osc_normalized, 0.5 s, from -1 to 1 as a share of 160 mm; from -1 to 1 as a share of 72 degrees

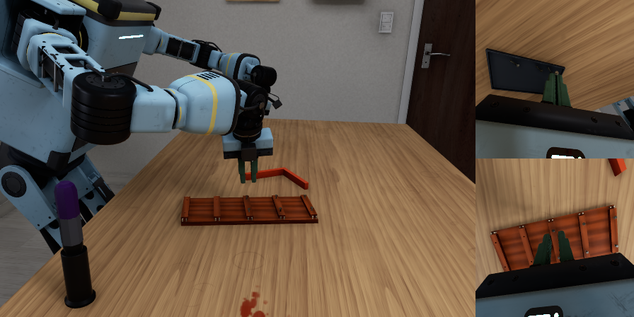R 500 -186 79, 1 29 -96, 98 19 7, 15. L 450 328 52, -24 -4 -97, -65 -74 19, 2. Base. Camera 581 -1079 431, -11 94 -32, 99 12 1

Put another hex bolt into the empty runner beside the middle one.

[-0.070, 0.473, 0.146, 0.091, -0.065, 0.035, 0.73, 0.077, -0.745, 0.074, -0.296, -0.274, -0.207, 1.00, 0.000, 0.000, 0.000]
